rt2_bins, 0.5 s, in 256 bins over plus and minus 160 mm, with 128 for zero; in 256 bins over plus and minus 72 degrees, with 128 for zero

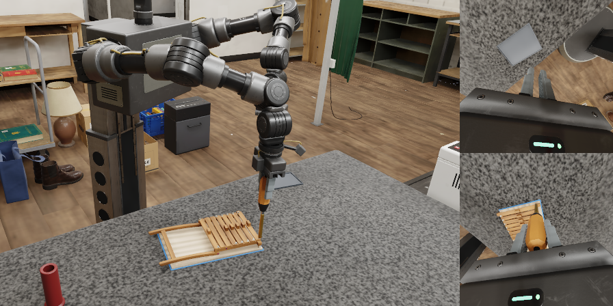R 644 -193 199, -2 -3 -100, 78 -62 0, 31. L 469 201 193, 0 0 -100, -99 -17 0, 12. Base. Camera 1051 -1158 829, -43 79 -44, 86 50 5

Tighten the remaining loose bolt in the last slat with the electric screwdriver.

0 127 128 123 128 128 128 255 128 128 128 128 128 128 228 128 128 128
